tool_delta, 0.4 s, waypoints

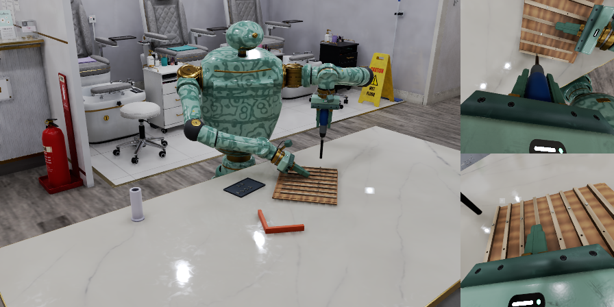R 309 784 1707, 86 48 -20, -22 -1 -98, 0. L 384 602 1799, 0 100 0, -97 0 22, 34. Base. Camera 816, 0 38 93, 100 0 0

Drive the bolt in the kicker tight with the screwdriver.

R490501504500497501500 L498499516500500500466 B500500500
